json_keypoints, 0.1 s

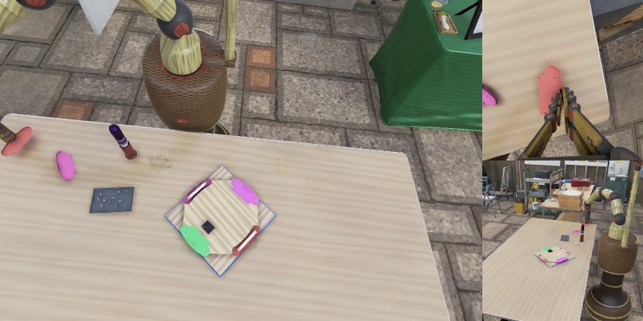R 401 -627 60, -2 -8 -100, -24 -97 8, 2. Base. Camera 858 240 959, -45 4 -89, -7 99 8
{"arm": {"points": [403.3, -617.1, 179.8, 403.3, -615.9, 59.3, 398.0, -637.6, 61.2]}, "base": [0.0, 0.0, 0.000]}

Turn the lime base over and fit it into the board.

{"arm": {"points": [403.5, -617.1, 211.7, 403.2, -617.0, 91.3, 398.4, -636.4, 92.9]}}
